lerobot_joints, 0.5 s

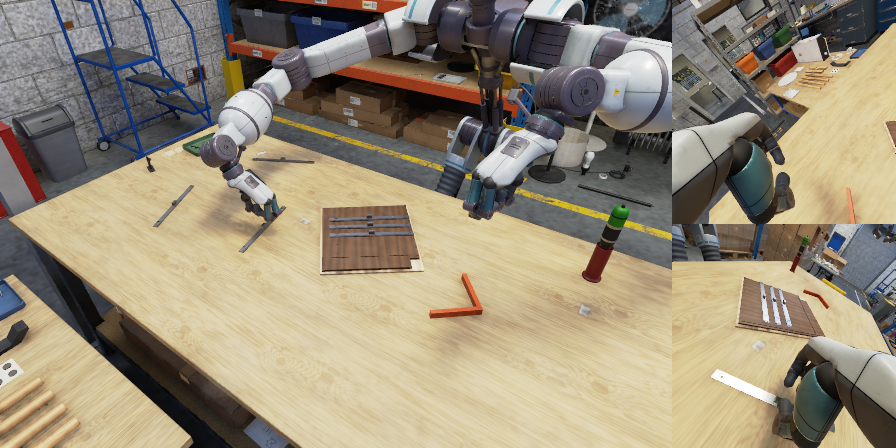R joints 92 43 -82 66 110 -78 -88, 758 -302 43, -4 -12 -99, -26 96 -10, 10, tips 24 37 133, 26 80 135, 8 54 93. L joints 123 76 -93 113 76 -62 31, 692 388 354, 0 0 -100, -98 18 0, 5, tips 24 -40 133, 27 -76 135, 9 -55 93. Torso joints 472. Base. Camera 1368 659 844, -56 -57 -60, -70 71 -3
{"right_j1.pos": 91.8, "right_j2.pos": 43.4, "right_j3.pos": -82.2, "right_j4.pos": 65.8, "right_j5.pos": 110.3, "right_j6.pos": -78.3, "right_j7.pos": -88.3, "right_grip.pos": 8, "right_thumb_x.pos": 24.0, "right_thumb_y.pos": 36.8, "right_thumb_z.pos": 133.0, "right_index_x.pos": 26.0, "right_index_y.pos": 79.6, "right_index_z.pos": 135.5, "right_middle_x.pos": 8.5, "right_middle_y.pos": 54.0, "right_middle_z.pos": 92.5, "left_j1.pos": 122.8, "left_j2.pos": 76.2, "left_j3.pos": -92.9, "left_j4.pos": 113.3, "left_j5.pos": 76.4, "left_j6.pos": -62.0, "left_j7.pos": 30.7, "left_grip.pos": 4, "left_thumb_x.pos": 23.8, "left_thumb_y.pos": -39.8, "left_thumb_z.pos": 133.3, "left_index_x.pos": 26.6, "left_index_y.pos": -76.3, "left_index_z.pos": 135.3, "left_middle_x.pos": 9.0, "left_middle_y.pos": -54.6, "left_middle_z.pos": 92.6, "t1.pos": 472.2, "forward.pos": 0.0, "left.pos": 0.0, "turn_left.pos": 0.0}

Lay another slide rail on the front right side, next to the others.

{"right_j1.pos": 91.6, "right_j2.pos": 42.7, "right_j3.pos": -83.9, "right_j4.pos": 65.2, "right_j5.pos": 110.5, "right_j6.pos": -76.7, "right_j7.pos": -89.3, "right_grip.pos": 8, "right_thumb_x.pos": 23.6, "right_thumb_y.pos": 36.3, "right_thumb_z.pos": 133.8, "right_index_x.pos": 25.9, "right_index_y.pos": 79.8, "right_index_z.pos": 135.6, "right_middle_x.pos": 8.4, "right_middle_y.pos": 54.0, "right_middle_z.pos": 92.6, "left_j1.pos": 123.0, "left_j2.pos": 76.2, "left_j3.pos": -92.8, "left_j4.pos": 113.3, "left_j5.pos": 76.4, "left_j6.pos": -62.1, "left_j7.pos": 30.7, "left_grip.pos": 5, "left_thumb_x.pos": 23.9, "left_thumb_y.pos": -39.9, "left_thumb_z.pos": 133.3, "left_index_x.pos": 26.6, "left_index_y.pos": -76.3, "left_index_z.pos": 135.3, "left_middle_x.pos": 9.0, "left_middle_y.pos": -54.6, "left_middle_z.pos": 92.7, "t1.pos": 471.4, "forward.pos": 0.0, "left.pos": -0.1, "turn_left.pos": 0.0}
